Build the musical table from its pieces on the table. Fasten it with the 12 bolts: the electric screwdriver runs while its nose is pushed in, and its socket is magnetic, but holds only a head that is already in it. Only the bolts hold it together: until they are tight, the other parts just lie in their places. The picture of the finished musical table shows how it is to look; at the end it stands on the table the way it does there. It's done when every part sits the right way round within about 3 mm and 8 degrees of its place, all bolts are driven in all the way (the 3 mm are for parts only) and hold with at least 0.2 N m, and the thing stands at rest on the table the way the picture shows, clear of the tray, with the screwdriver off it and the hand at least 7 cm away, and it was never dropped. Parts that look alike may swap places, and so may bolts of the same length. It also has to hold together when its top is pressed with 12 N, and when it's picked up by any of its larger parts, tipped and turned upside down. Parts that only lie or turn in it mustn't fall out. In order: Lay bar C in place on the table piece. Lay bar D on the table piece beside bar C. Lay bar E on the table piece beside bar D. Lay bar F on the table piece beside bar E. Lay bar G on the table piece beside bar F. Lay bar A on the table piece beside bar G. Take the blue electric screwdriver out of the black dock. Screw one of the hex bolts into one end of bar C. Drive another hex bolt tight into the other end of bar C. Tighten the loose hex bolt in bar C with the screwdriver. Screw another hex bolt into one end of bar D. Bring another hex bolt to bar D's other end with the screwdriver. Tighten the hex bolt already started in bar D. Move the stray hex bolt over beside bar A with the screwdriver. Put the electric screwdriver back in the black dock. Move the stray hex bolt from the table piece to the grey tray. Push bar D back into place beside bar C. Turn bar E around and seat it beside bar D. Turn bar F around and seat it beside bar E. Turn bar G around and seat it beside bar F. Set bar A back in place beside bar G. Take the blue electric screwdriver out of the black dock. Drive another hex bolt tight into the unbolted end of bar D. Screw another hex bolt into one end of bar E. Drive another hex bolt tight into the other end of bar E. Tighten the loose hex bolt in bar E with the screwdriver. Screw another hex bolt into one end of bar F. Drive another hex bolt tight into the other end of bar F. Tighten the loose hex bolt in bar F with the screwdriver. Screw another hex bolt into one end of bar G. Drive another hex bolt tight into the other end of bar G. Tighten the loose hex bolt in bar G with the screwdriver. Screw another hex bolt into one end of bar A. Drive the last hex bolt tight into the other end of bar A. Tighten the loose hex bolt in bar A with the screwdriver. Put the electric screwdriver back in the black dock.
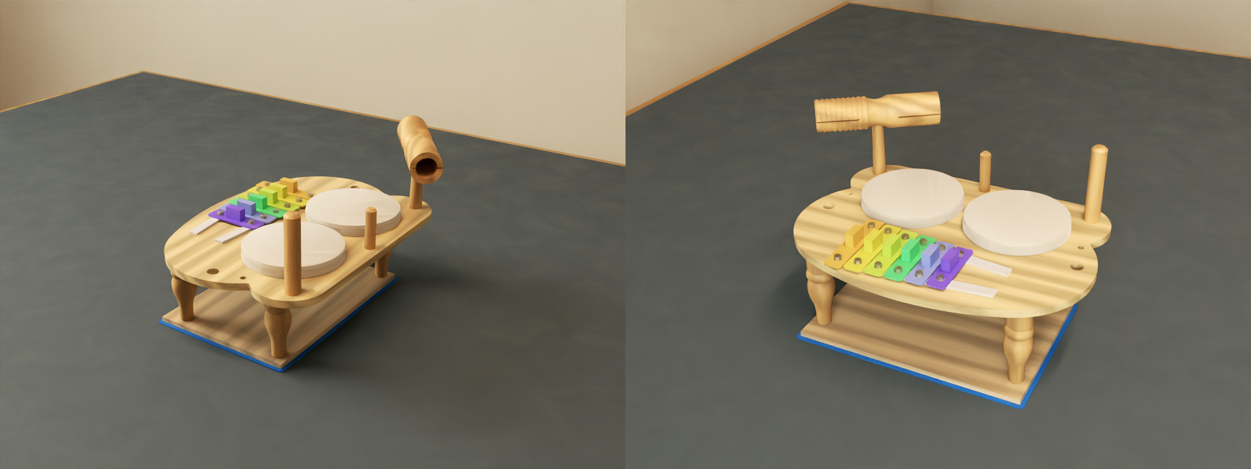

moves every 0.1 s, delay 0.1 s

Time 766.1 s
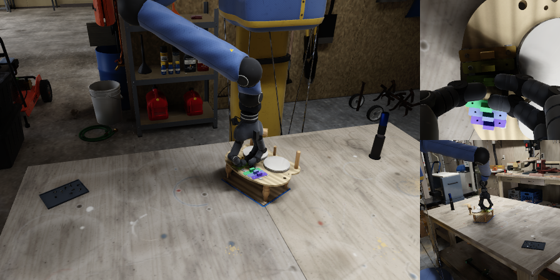C530 R532672507500600500584500554005t500484659i515515661m485508659e440542545

hold
hold
hold
hold
hold
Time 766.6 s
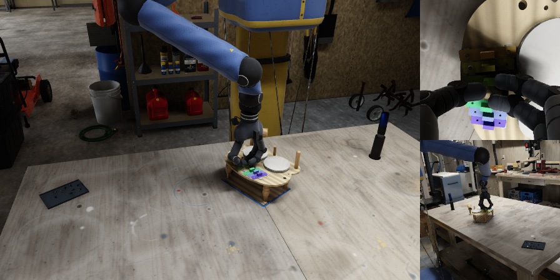C530 R532672507500600500584500554005t500484659i515515661m485508659e440542545

hold
hold
hold
hold
hold
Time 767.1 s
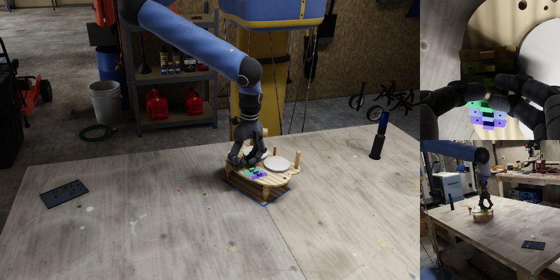C530 R532672507500600500584500554005t500484659i515515661m485508659e440542545

hold
hold
hold
hold
hold
